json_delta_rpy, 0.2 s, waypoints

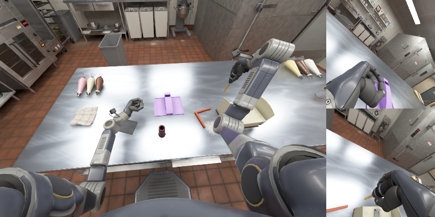R 574 -431 296, 7 -1 -100, 94 -33 8, 27, tips 14 27 124, 23 68 125, 6 69 125, -10 43 56, -22 42 51. L 561 82 131, 22 -97 -4, -97 -22 0, 0, tips 18 -38 106, 19 -51 108, 7 -44 64, -10 -42 58, -21 -41 52. Base. Camera 108 -6 674, 59 -4 -80, -7 -100 0

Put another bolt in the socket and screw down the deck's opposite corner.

{"right": {"position": {"x": 7.8, "y": 46.5, "z": 2.9}, "rotation": {"roll": 0.1, "pitch": 0.2, "yaw": 0.1}, "grip": 0.12, "thumb": {"thumb_x": 3.3, "thumb_y": 29.8, "thumb_z": -11.8}, "index": {"index_x": -1.9, "index_y": -14.3, "index_z": -4.8}, "middle": {"middle_x": 0.5, "middle_y": -14.4, "middle_z": -5.4}, "ring": {"ring_x": -0.5, "ring_y": -0.5, "ring_z": 0.6}, "little": {"little_x": 0.4, "little_y": 0.1, "little_z": 0.4}}, "left": {"position": {"x": 12.8, "y": -36.7, "z": 11.2}, "rotation": {"roll": -9.5, "pitch": -2.0, "yaw": -0.6}, "thumb": {"thumb_x": 0.8, "thumb_y": -3.1, "thumb_z": -1.4}, "index": {"index_x": 0.5, "index_y": 2.6, "index_z": -1.3}, "ring": {"ring_x": -0.2, "ring_y": -0.3, "ring_z": -0.2}, "little": {"little_x": 0.7, "little_y": 0.6, "little_z": 0.7}}}
